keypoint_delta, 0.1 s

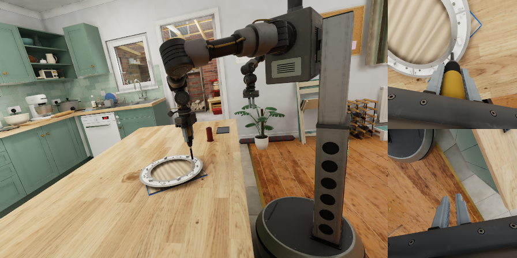R 410 300 1442, 0 100 0, -87 0 50, 13. L -70 302 896, 0 100 -1, 64 1 77, 30. Base. Camera 440, -4 28 96, 99 15 0

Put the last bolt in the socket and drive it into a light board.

R499500500 L499504499481500480518501524 B500500500
